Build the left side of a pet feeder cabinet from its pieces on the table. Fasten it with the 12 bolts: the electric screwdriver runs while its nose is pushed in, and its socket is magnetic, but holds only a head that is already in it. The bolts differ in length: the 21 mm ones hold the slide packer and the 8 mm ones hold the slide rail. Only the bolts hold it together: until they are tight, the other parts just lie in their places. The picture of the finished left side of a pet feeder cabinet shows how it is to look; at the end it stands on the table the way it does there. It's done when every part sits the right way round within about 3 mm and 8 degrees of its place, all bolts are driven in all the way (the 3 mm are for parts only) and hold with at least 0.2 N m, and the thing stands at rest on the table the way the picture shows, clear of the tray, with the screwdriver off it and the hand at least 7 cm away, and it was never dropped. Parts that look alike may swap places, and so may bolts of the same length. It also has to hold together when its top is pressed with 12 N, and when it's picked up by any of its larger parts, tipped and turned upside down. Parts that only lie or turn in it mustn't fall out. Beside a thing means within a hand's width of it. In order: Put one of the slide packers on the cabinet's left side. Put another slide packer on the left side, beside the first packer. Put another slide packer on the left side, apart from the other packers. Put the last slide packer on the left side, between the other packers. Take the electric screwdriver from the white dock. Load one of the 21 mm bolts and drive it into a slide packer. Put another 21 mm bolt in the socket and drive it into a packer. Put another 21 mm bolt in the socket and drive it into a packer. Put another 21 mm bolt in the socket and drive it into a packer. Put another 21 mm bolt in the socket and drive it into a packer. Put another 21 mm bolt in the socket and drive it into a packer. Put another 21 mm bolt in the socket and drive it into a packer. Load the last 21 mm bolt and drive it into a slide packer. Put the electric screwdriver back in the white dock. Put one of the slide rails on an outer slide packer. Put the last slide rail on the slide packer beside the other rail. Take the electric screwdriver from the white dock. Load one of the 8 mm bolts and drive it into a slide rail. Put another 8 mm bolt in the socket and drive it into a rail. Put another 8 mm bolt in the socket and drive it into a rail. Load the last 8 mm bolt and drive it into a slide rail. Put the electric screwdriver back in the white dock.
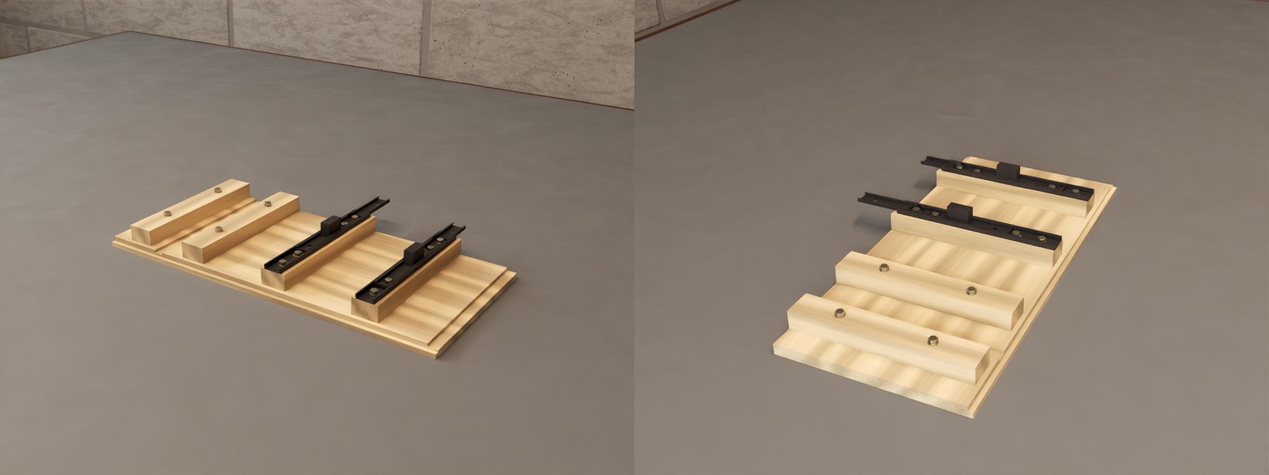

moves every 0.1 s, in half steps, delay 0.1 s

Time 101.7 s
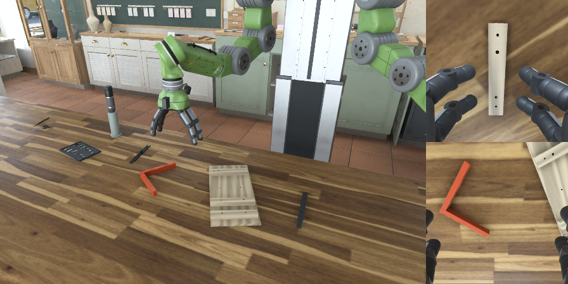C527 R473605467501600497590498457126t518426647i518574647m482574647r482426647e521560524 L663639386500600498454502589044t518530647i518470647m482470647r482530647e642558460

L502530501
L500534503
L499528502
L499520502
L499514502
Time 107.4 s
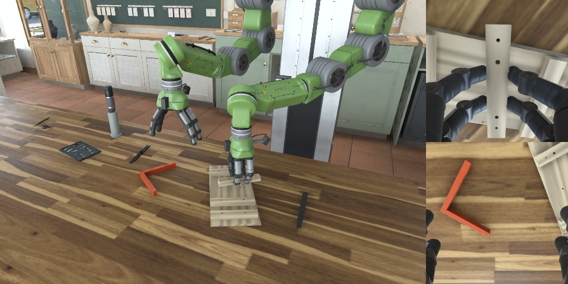C527 R472605467501600497590498457126t518426647i518574647m482574647r482426647e521560524 L519638453501600503509502400016t518516646i518484645m482484646r482516645e588563485

L474520513500520503500
L493518505
L503512500
hold
hold
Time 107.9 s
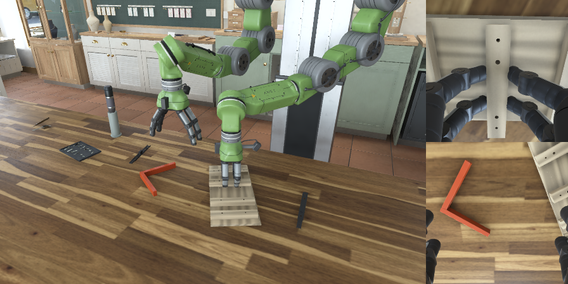C527 R472605467501600497590498458126t518426647i518574647m482574647r482426647e521560524 L515642454500600503500503400016t518516646i518484645m482484646r482516645e585563484

hold
hold
R502498501
Lt500483493
hold
hold
Lt500483492
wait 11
L502500501
L502504501498500499500
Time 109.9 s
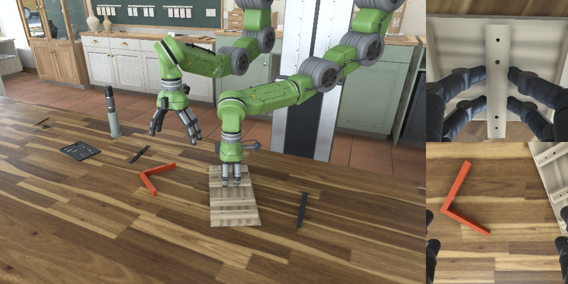C527 R472605467501600497590497457126t518426647i518574647m482574647r482426647e521560524 L515642454500600503500503400016t518516646i518484645m482484646r482516645e585563485

L503506500500500497500
L503510500
L503510500
L504510501
hold
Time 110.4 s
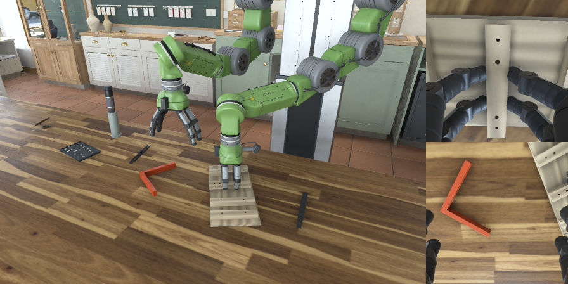C527 R472605467501600497590497457126t518426647i518574647m482574647r482426647e521560524 L515645454502600503500503400016t518516646i518484645m482484646r482516645e584563484

Lr500477490
hold
hold
Li500524490
hold
hold
hold
hold
Li500524489
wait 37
Lt500482492
hold
hold
hold
hold
hold
hold
hold
hold
hold
hold
hold
hold
hold
L502500501
hold
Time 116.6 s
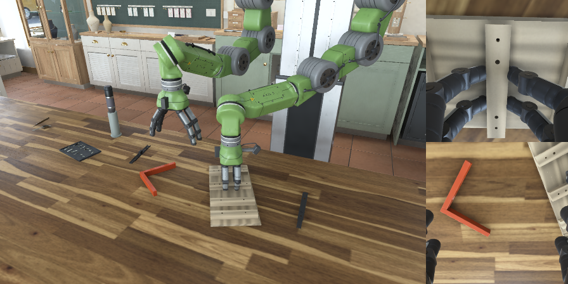C527 R472605467501600497590497457126t518426647i518574647m482574647r482426647e521560524 L515645454501600503500503400016t518516646i518484646m482484646r482516645e584563484

hold
hold
hold
hold
hold
hold
hold
hold
hold
hold
hold
hold
hold
hold
hold
hold
hold
hold
Lr500478491
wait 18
Lt500490496i500514495m500514495r500487496
Lt500499500i500502500m500501500r500499500
Lt500501500i500499500m500499500r500501500
Lt500501500i500499500m500499500r500501500
L503500500t500503500i500497500m500497500r500503500
Lt500503500i500496500m500496500r500504500
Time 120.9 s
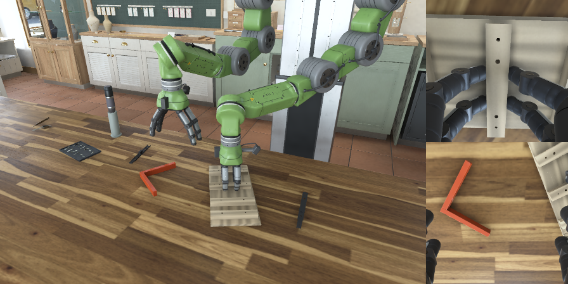C527 R472605467501600497590497457126t518426647i518574647m482574647r482426647e521560524 L515645454501600503500503400018t518517646i518483646m482484646r482517646e584563484

Lt500505500i500494500m500492500r500507500
Lt500505501m500492501r500508501
Li500496501m500492501r500508501
Lm500494501r500506501
L502498501t500502500
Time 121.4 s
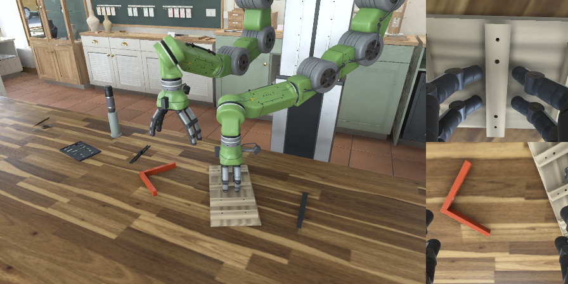C527 R472605467501600497590497457126t518426647i518574647m482574647r482426647e521560524 L515645454501600503500503400030t518523647i518477646m482475646r482525646e584563484

L502492501t500502500i500499500
L502482501t500501500i500499500
L503468500m500502500r500499500
L504458501m500503500r500497500
L502452501
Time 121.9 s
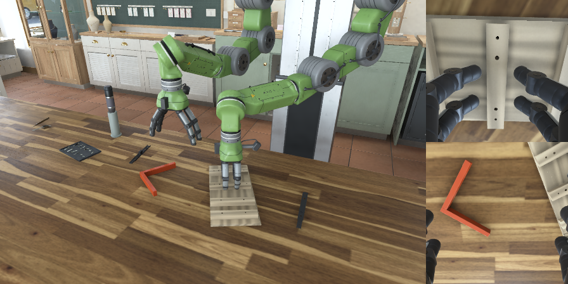C527 R472605467501600497590497457126t518426647i518574647m482574647r482426647e521560524 L515640454501600502500502400033t518525647i518476647m482474647r482527647e585562485

L502454501
L500460500m500501500
L502474501
hold
hold
